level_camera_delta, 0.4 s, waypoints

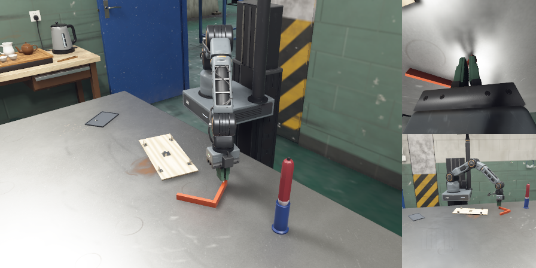R 62 677 986, 0 100 1, 93 0 36, 6. Base. Camera 1477, -1 47 88, 100 2 0

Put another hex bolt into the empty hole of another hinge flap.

R490488502500507500499 B500500500
